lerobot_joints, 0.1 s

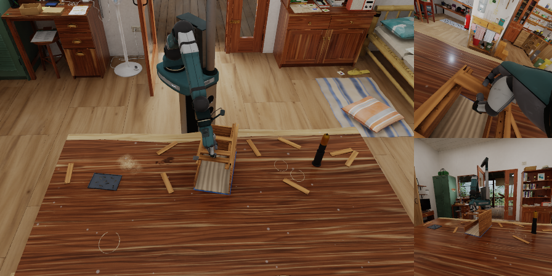R joints -66 42 91 5 32, 310 634 214, -23 27 -93, 76 65 0, 12, tips 17 27 107, 18 64 108, 6 45 62. Torso joints 666. Base. Camera 1020 1371 1282, -48 -54 -69, -75 66 1
{"j1.pos": -65.9, "j2.pos": 42.0, "j3.pos": 90.9, "j4.pos": 5.3, "j5.pos": 32.4, "grip.pos": 13, "thumb_x.pos": 17.3, "thumb_y.pos": 27.4, "thumb_z.pos": 106.9, "index_x.pos": 17.6, "index_y.pos": 64.1, "index_z.pos": 108.4, "middle_x.pos": 6.2, "middle_y.pos": 44.7, "middle_z.pos": 62.5, "t1.pos": 666.1, "forward.pos": 0.0, "left.pos": 0.0, "turn_left.pos": 0.0}

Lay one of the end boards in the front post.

{"j1.pos": -65.8, "j2.pos": 42.5, "j3.pos": 90.9, "j4.pos": 4.7, "j5.pos": 32.3, "grip.pos": 0, "thumb_x.pos": 17.0, "thumb_y.pos": 29.8, "thumb_z.pos": 105.3, "index_x.pos": 18.8, "index_y.pos": 57.8, "index_z.pos": 105.9, "middle_x.pos": 6.2, "middle_y.pos": 44.7, "middle_z.pos": 62.4, "t1.pos": 666.1, "forward.pos": 0.3, "left.pos": 0.0, "turn_left.pos": 0.0}
